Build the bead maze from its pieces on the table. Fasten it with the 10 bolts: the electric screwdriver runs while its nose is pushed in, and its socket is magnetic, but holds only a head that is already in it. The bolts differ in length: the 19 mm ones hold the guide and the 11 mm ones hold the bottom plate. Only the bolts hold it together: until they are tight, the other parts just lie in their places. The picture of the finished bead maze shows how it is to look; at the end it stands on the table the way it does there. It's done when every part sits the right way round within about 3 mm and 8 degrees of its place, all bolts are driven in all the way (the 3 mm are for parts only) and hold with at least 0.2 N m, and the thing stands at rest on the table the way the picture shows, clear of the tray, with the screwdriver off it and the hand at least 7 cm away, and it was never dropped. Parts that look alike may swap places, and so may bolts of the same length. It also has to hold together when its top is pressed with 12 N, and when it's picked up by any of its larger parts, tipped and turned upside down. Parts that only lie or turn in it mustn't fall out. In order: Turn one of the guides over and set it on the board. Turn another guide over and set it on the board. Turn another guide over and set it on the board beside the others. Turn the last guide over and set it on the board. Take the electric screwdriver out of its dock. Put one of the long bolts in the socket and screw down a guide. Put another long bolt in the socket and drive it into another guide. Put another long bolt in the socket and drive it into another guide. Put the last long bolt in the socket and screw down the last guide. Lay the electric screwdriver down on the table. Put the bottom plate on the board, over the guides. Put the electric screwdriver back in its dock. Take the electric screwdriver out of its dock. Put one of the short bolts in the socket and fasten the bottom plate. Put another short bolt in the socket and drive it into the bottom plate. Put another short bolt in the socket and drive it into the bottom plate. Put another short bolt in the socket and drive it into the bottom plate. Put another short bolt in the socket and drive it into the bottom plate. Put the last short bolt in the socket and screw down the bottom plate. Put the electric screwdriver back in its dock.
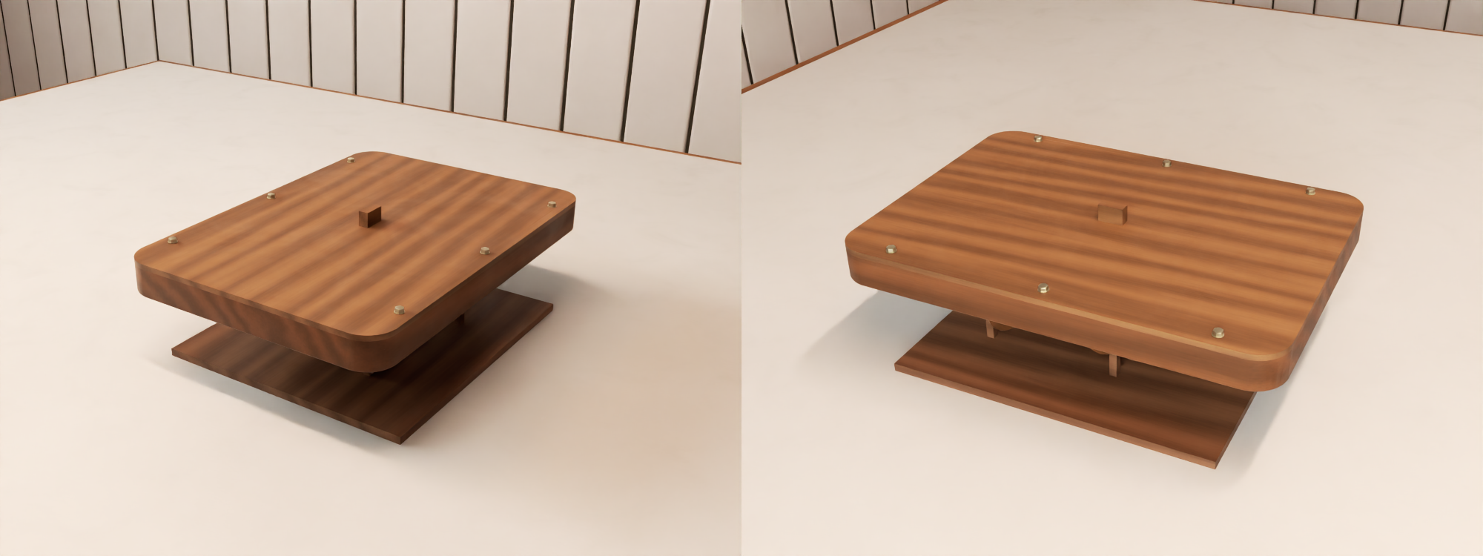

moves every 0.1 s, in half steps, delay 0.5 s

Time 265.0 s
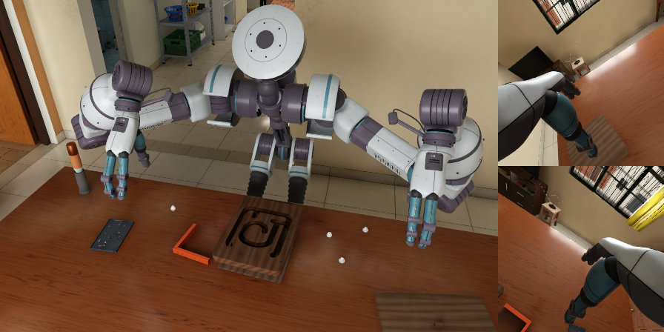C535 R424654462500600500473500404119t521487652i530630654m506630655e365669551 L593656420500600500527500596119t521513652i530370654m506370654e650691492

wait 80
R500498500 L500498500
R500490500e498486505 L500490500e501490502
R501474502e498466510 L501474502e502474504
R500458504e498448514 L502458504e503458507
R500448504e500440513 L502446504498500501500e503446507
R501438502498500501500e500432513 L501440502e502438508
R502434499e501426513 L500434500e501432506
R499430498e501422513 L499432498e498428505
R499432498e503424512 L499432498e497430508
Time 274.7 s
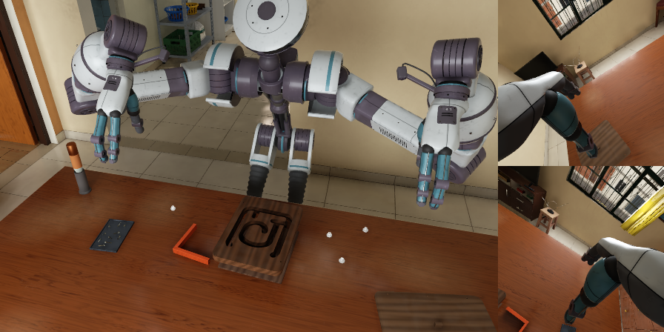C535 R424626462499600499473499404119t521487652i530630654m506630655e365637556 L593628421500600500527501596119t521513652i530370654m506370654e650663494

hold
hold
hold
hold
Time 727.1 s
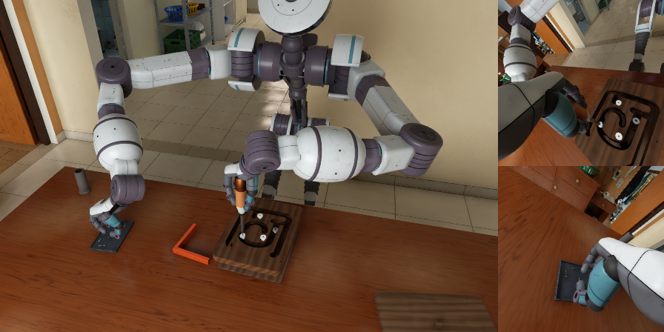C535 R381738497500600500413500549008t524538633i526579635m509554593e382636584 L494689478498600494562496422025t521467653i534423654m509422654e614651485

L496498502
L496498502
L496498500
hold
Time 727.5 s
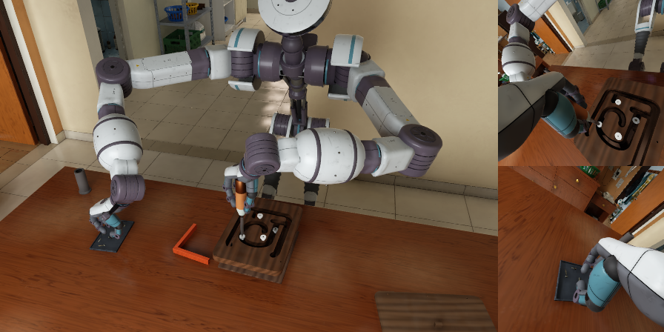C535 R381738497500600500413500549008t524538633i526579635m509554593e382636584 L494691478498600494562496422025t521468653i534423654m509422654e614652485

hold
hold
hold
L503498501
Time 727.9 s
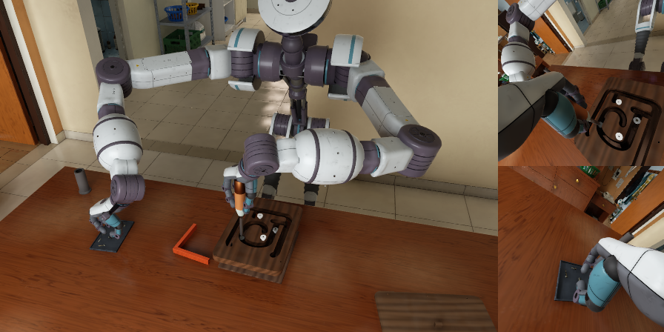C535 R381738497500600500413500549008t524538633i526579635m509554593e382636584 L493692478498600494562496422025t521468653i534423654m509422654e613652485

L504498500
hold
hold
hold
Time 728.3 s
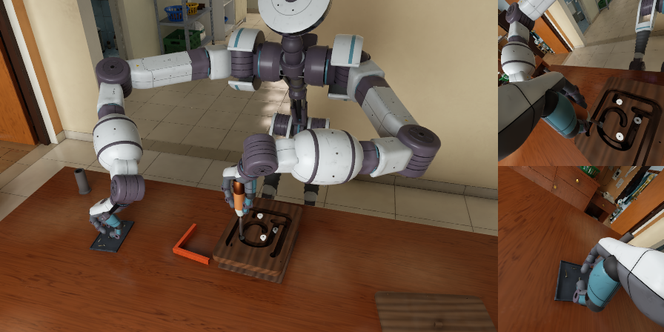C535 R381738497500600500413500549008t524538633i526579635m509554593e382636584 L492692478498600494562496422025t521468653i534423654m509422654e613652485

hold
hold
hold
hold
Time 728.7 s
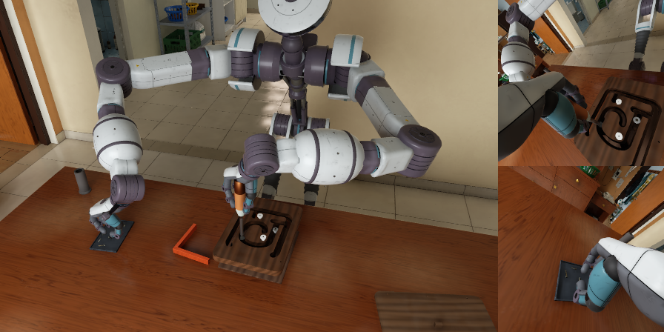C535 R381738497500600500413500549008t524538633i526579635m509554593e382636584 L493692478498600494562496422025t521468653i534423654m509422654e613652485

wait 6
L498498501
L498502501
L500504500
L500506500
L500504500
L501504502
hold
L502502499
hold
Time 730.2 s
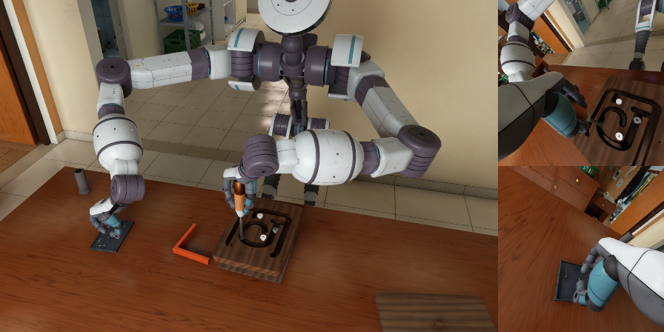C535 R381738497500600500413500549008t524538633i526579635m509554593e382636584 L493692478498600494562496422025t521467653i534423654m509422654e613652485

L501502502
hold
L499500503
hold
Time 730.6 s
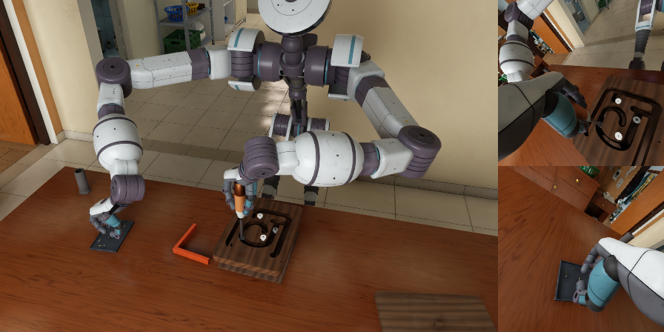C535 R381738497500600500413500549008t524538633i526579635m509554593e382636584 L493694478498600494562496422025t521468653i534423654m509422654e613653485

L498500501
L497500499
L496500497
L498500496
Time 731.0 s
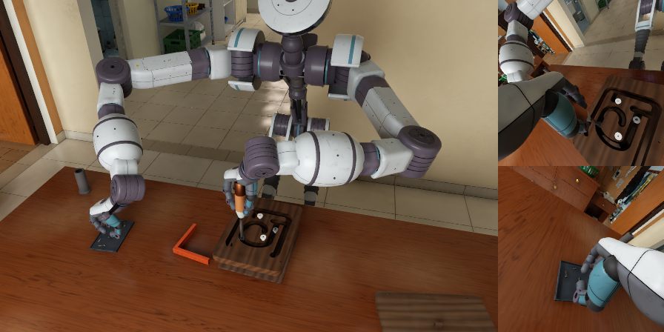C535 R381738497500600500413500549008t524538633i526579635m509554593e382636584 L493694478498600494562496422025t521468653i534423654m509422654e613653485

L501500497
L504498498
Lt503474492
L503500501
L502500504
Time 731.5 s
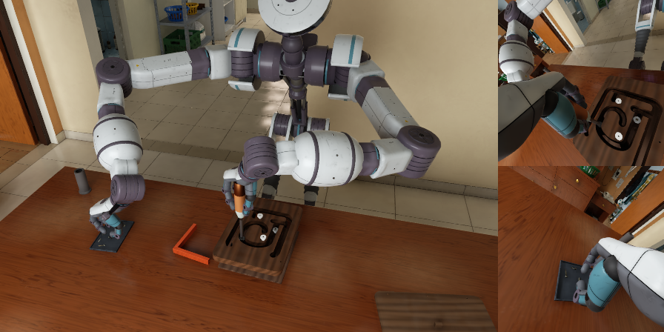C535 R381738497500600500413500549008t524538633i526579635m509554593e382636584 L493694478498600494562496422025t521468653i534423654m509422654e613653485

L502500504
L500500504
L497500504
L494500501t502473492
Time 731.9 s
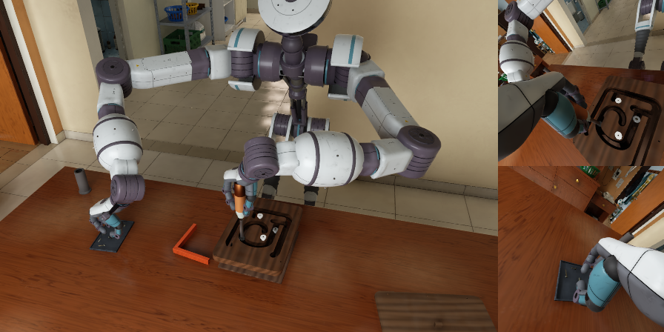C535 R381738497500600500413500549008t524538633i526579635m509554593e382636584 L493694478498600494562496422025t521468653i534423654m509422654e613653485

L495500498
L496500497
L500498496
L502500495
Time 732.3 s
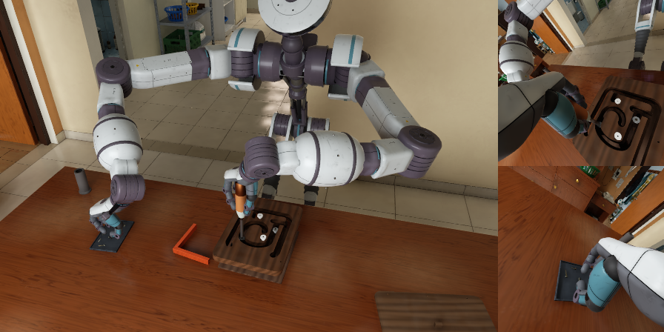C535 R381738497500600500413500549008t524538633i526579635m509554593e382636584 L493694478498600494562496422025t521468653i534423654m509422654e614653485

hold
L501498497
hold
hold
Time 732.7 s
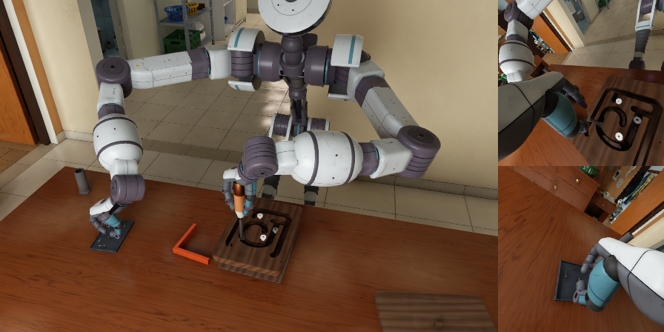C535 R381738497500600500413500549008t524538633i526579635m509554593e382636584 L492694478499600494562496422025t521468653i534423654m509422654e613653485

hold
hold
Lt501473492
Le490548507
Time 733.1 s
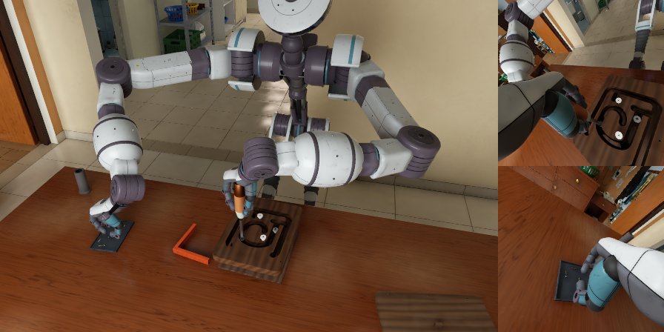C535 R381738497500600500413500549008t524538633i526579635m509554593e382636584 L493694477498600494562496422025t521468653i534423654m509422654e613653485

hold
hold
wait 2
L501500502
L501504502
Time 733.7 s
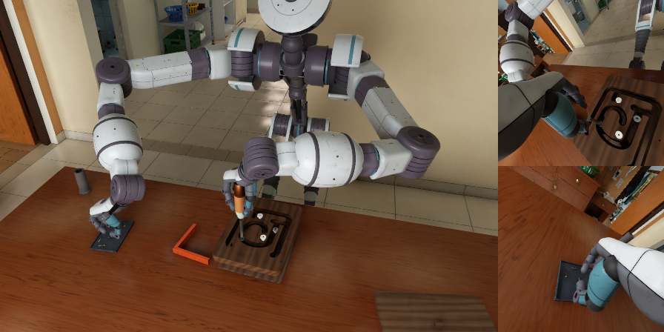C535 R381738497500600500413500549008t524538633i526579635m509554593e382636584 L493693477498600494562496421025t521468653i534423654m509422654e612656485

L502506504
L501508502
L501508502
L500508500
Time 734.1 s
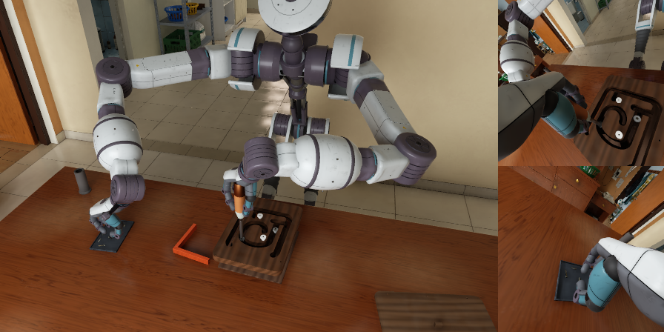C535 R381738497500600500413500549008t524538633i526579635m509554593e382636584 L493693477498600494562496422025t521468653i534423654m509422654e611659486

L500508500
L500508500
L500510500
hold
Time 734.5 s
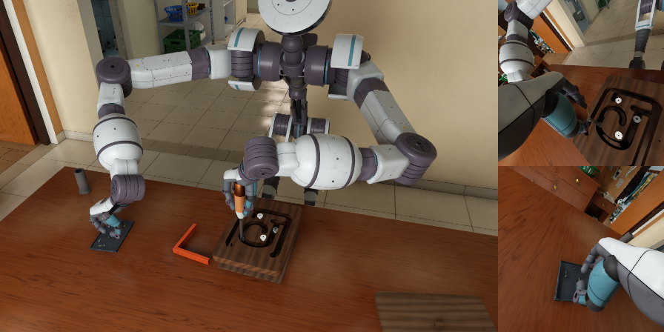C535 R381738497500600500413500549008t524538633i526579635m509554593e382636584 L493694478498600493562496422024t521468653i534423654m509422654e612659486

hold
L500508500
Lt503474492
L500510500
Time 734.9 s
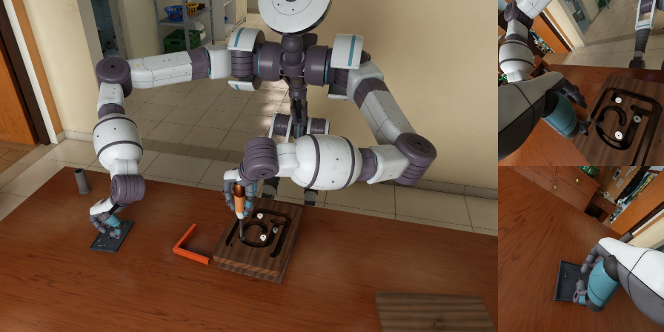C535 R381738497500600500413500549008t524538633i526579635m509554593e382636584 L493694478498600493562496422024t521468653i534423654m509422654e612659486

hold
hold
L500510500m499515493
hold
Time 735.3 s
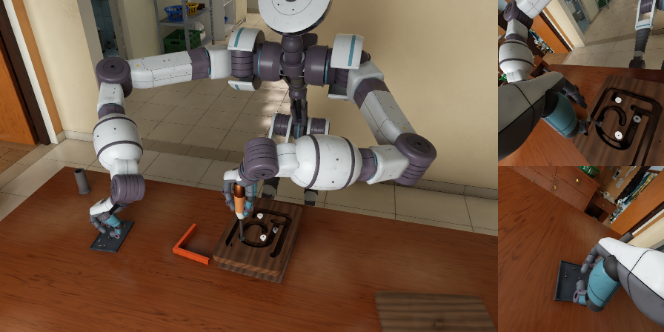C535 R381738497500600500413500549008t524538633i526579635m509554593e382636584 L493694478498600493562496422024t521468653i534423654m509422654e612659486

L500510500502502499500
hold
hold
L500510500
